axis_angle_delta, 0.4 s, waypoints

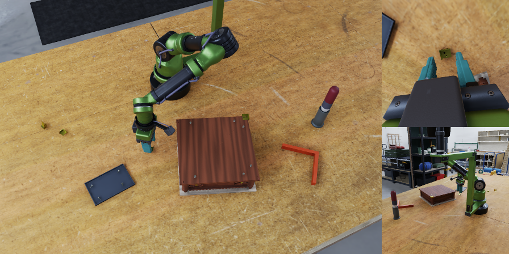R 270 -192 45, -1 0 -100, -81 58 1, 40. Camera 943 -341 1097, -53 24 -81, 41 91 1

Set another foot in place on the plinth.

position: 0.0 -0.1 -2.5; gripper: 3.4
